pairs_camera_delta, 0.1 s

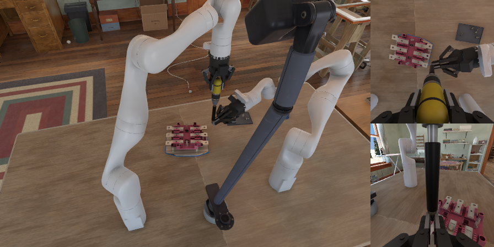R 150 -14 1156, -84 52 -15, -49 -62 62, 5. L 130 -159 999, 1 71 71, 97 -18 17, 36. Camera 989, -1 -70 -71

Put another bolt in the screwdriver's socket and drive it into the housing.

R: position x=+0 y=-3 z=-3 rotation rx=-0.1 ry=-0.2 rz=+0.1 grip=-5 | L: position x=+0 y=+1 z=+1 grip=-36
